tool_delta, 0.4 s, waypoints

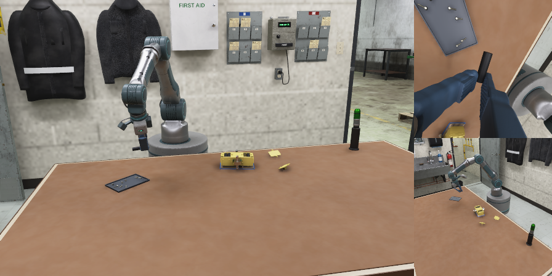R -267 418 1326, 1 92 39, -21 -38 90, 11. Base. Camera 550, -1 28 96, 100 2 0

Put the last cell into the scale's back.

R359501514488507451495 B500500500
